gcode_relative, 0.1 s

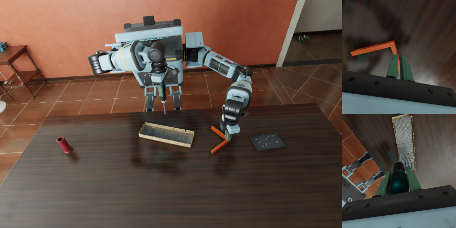R 461 57 297, 0 0 -100, 96 -27 0, 34. L 588 378 70, -1 0 -100, 99 17 0, 8. Base. Camera 1237 145 887, -72 -6 -69, 0 100 -8

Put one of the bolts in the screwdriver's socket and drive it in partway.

T1 G91 G1 X0.0 Y0.0 Z0.0 A0.0 B0.0 C0.0 S19.7
T2 G91 G1 X0.0 Y0.0 Z0.0 A0.0 B0.0 C0.0 S8.8
M100 (base) 0.0 15.0 0.0
